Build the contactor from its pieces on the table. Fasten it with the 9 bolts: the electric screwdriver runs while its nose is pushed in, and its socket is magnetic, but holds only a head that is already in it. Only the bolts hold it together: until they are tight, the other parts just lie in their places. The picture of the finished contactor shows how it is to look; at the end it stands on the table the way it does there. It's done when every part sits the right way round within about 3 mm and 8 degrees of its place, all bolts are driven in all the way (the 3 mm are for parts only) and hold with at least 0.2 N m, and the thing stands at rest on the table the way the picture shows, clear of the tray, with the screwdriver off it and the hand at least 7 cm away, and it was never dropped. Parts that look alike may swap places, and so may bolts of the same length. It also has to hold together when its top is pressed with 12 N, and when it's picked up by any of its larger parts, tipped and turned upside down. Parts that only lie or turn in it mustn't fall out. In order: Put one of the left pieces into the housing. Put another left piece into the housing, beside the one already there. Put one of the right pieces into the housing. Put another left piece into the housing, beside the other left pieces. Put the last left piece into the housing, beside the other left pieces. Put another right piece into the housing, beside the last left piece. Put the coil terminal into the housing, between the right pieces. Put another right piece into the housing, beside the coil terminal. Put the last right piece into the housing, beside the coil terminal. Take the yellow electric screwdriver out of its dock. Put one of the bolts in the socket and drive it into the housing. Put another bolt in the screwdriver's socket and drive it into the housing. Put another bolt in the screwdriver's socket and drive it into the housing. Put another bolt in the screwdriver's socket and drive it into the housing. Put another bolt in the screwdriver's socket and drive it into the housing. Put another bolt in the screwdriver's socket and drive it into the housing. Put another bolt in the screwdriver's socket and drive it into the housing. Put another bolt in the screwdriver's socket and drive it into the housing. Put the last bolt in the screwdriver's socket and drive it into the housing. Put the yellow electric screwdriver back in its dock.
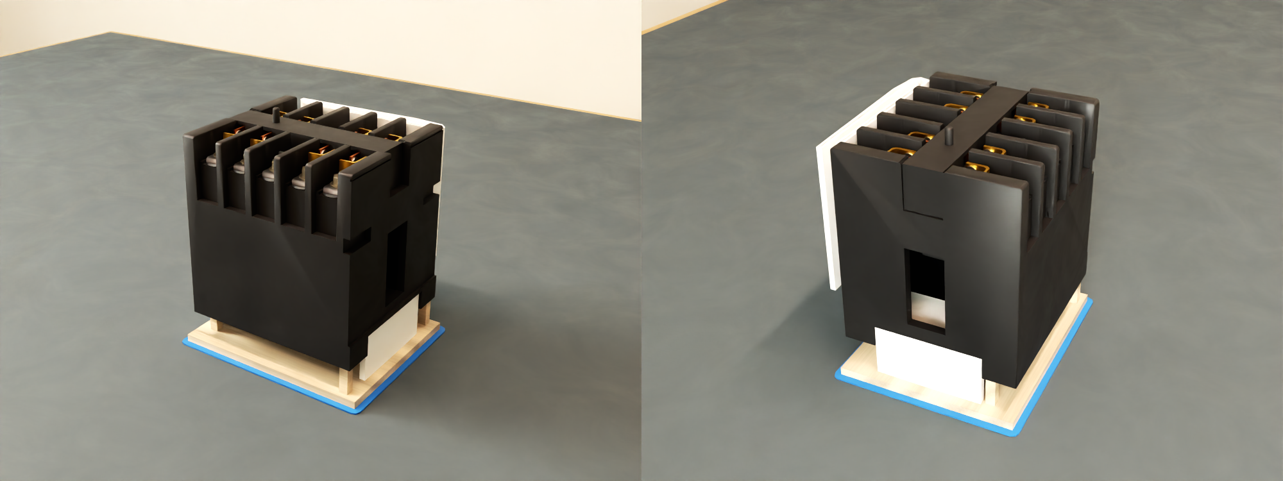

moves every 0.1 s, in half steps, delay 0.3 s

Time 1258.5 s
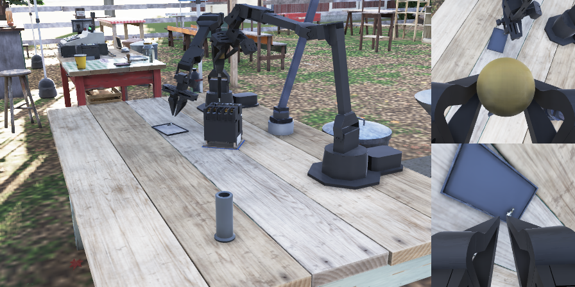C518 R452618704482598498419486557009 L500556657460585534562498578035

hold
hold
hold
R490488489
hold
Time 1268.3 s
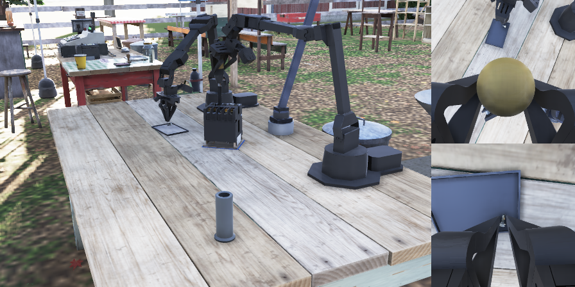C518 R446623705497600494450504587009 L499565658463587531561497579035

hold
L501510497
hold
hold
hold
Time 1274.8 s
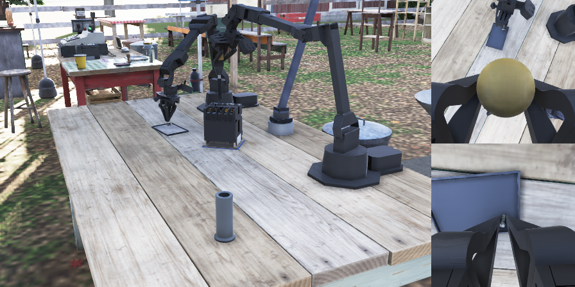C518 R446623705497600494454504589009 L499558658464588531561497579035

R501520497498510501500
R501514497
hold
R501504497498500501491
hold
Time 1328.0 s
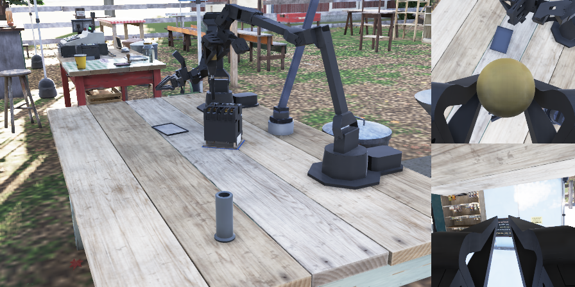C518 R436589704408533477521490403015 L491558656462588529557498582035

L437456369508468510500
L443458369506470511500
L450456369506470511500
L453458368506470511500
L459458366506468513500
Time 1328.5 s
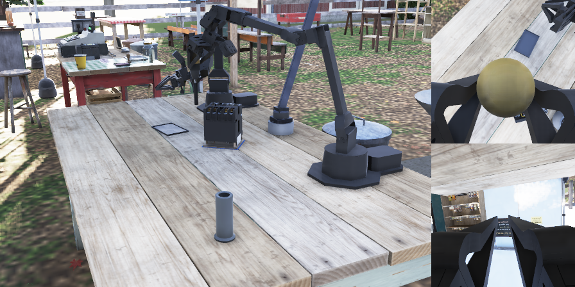C518 R436589704408533477521490403015 L477558632456587521540498592035

L465460364506468513500
L470460362504468511500
L478460360504470511500
L483458356502470512500
L489456354502468512500
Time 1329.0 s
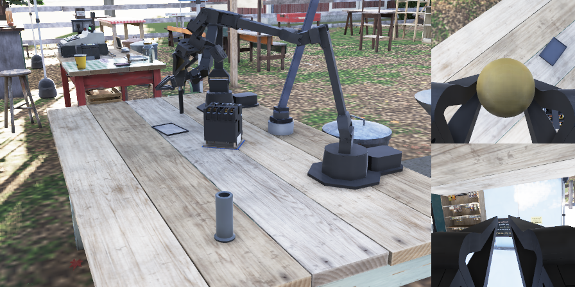C518 R436589704408533477521490403015 L467559607452587512520498598035

L493456353502468512500
L500456355502470512500
L504456355500470513500
L508456356500470513500
L515458358500470513500
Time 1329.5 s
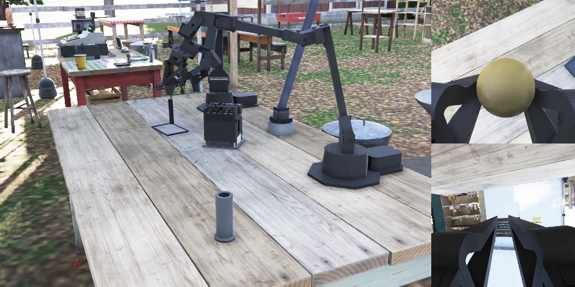C518 R436589704408533477521490403015 L464561579451587501499498600035

L522460360498470513500
L529460361498470513500
L534458362498470513500
L538458363498470511500
L544458363498470511500
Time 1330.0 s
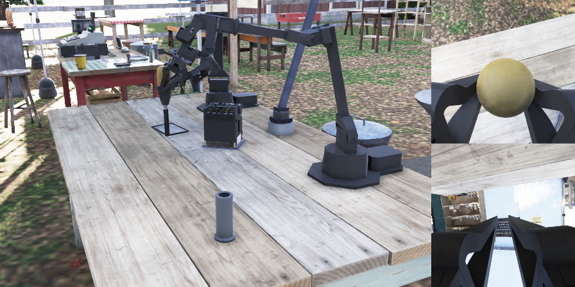C518 R436589704408533477521490403015 L465562552451587491479498598035

L551458364496470512500
L557458369496470512500
L563458373496470512500
L569458378496470512500
L574458380496470512500
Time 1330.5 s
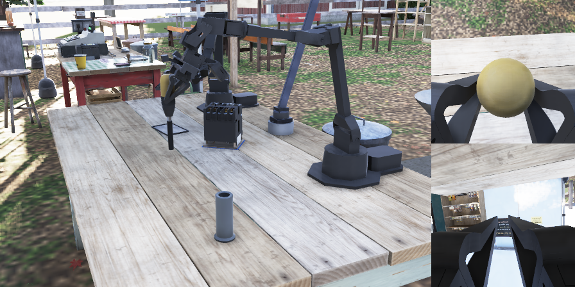C518 R436589704408533477521490403015 L473563525454587481459498591035

L577458383493470511500
L582460386493470511500
L587462388493470511500
L594462390492470509500
L596462396492470509500
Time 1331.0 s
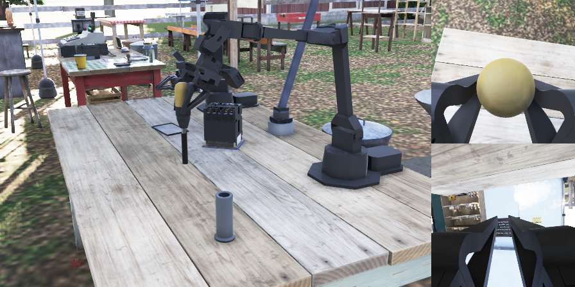C518 R436589704408533477521490403015 L486564502458587472441498581035

L593462405492472509500
L578462425492476509500
L560462446492482509500
L538460470
hold
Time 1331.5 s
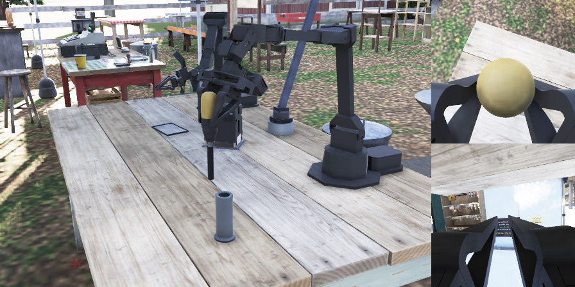C518 R436589704408533477521490403015 L503565481465586464426498568035

hold
hold
hold
hold
hold
hold
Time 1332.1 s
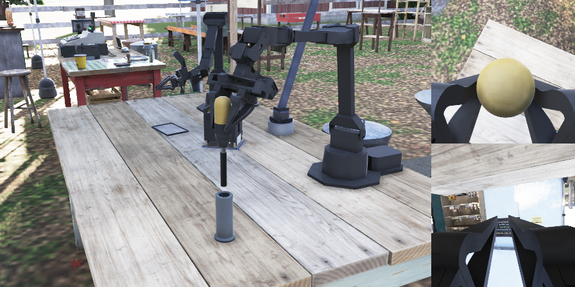C518 R436589704408533477521490403015 L507566477467587463423498564035

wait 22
L505456503
L505462503
L505472503490502508500
L504484501
L502502499
L499530496493502504500
L496552495495502504500
L496560495
L496566495
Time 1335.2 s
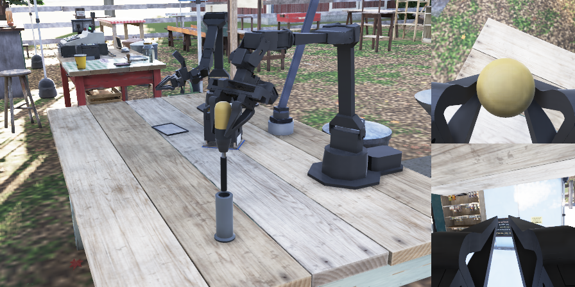C518 R436589704408533477521490403015 L507570477466586462424498565035

L497564497
L497558499
L497548497
L497536497
L497522497
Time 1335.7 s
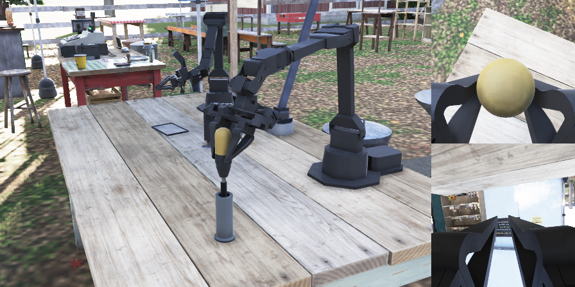C518 R436589704408533477521490403015 L507585477466586463424498565035

L497510497
L497502497
L497496497
hold
L497488497497500503500
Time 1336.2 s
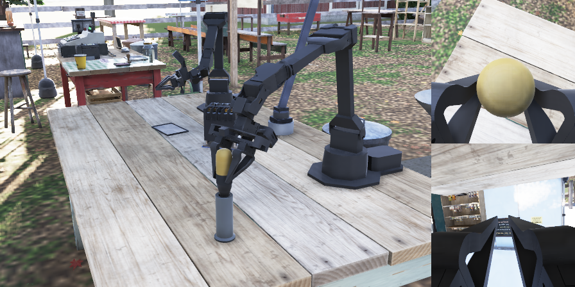C518 R436589704408533477521490403015 L507595477466586463424499565035

hold
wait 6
L499486496497500503521
hold
hold
hold
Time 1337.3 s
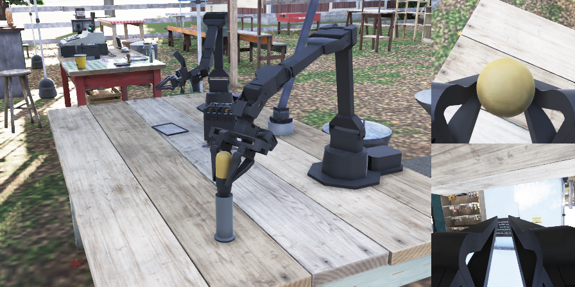C518 R436589704408533477521490403015 L507596477466586462424498565035

L499486496
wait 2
L503476501
L506462506496500506500
L517452518494500506500
L527444531
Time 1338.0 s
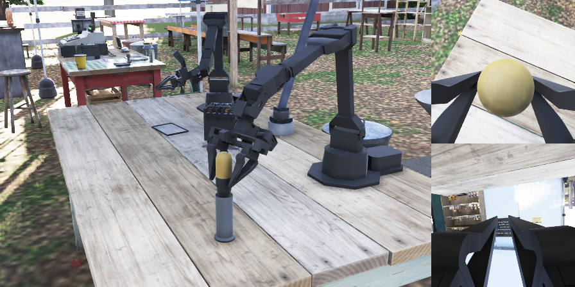C518 R436589704408533477521490403015 L507596477465586462424498565056

L537440540494500506500
L541444547
L544446550
L544450550
L537456542
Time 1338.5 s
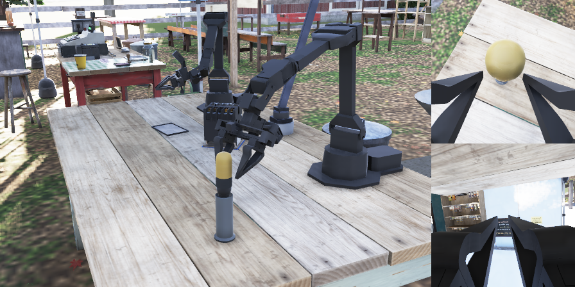C518 R436589704408533477521490403015 L512591483465585462424498565056

L528462533497500503500
L518468521
hold
hold
hold
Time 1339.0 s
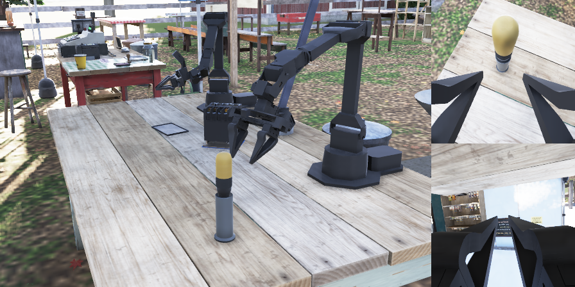C518 R436589704408533477521490403015 L519587490465585462424498565056

hold
hold
hold
hold
hold
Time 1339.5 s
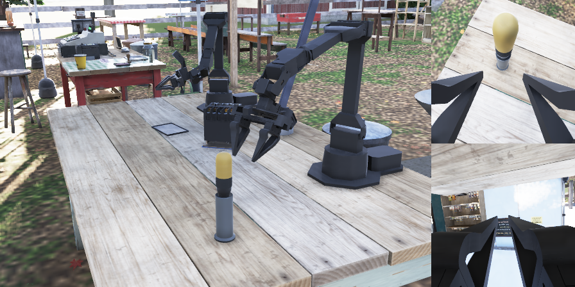C518 R436589704408533477521490403015 L519586490465586462424499565056

hold
hold
hold
hold
hold
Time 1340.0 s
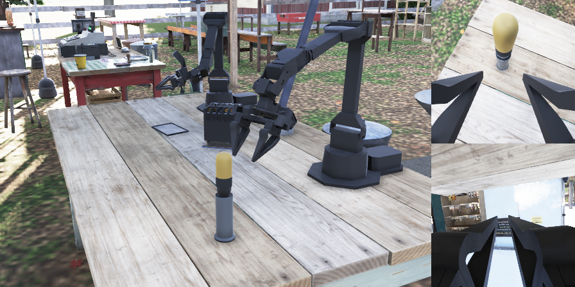C518 R436589704408533477521490403015 L519586490465586462424499565056

done
